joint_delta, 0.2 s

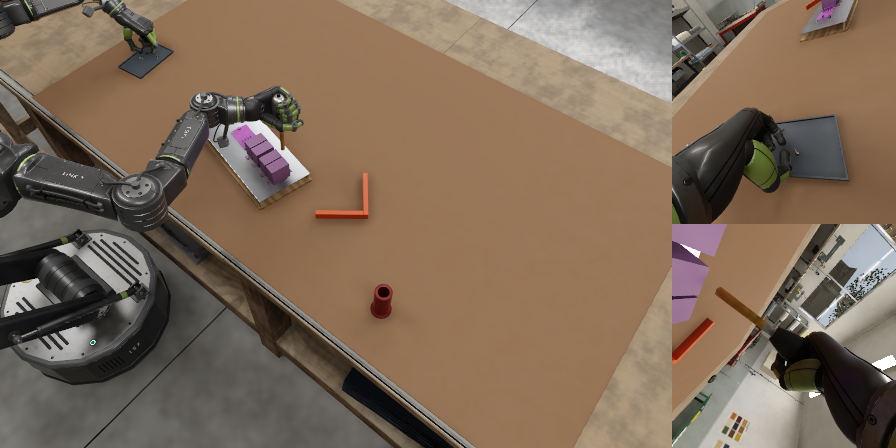R joints 80 69 -88 97 0 -70 3, 574 -563 968, 18 -98 -7, 98 19 -10, 0, tips 35 64 103, 19 36 70, 5 35 70, -9 31 64, -22 31 61. L joints 69 26 -64 46 102 -68 -47, 617 150 770, -15 -14 -98, -52 86 -5, 0, tips 17 -35 106, 19 -58 108, 6 -43 74, -9 -40 66, -21 -39 59. Torso joints 310. Base. Camera -36 -1171 1863, 42 35 -84, 64 -77 0

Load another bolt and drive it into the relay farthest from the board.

R501501501501504500499500t498505498i501507486m499508487r499510491l501510490 L507473506443510464433499t500500499i499500500m500500500r500500500l500500500 B500500500
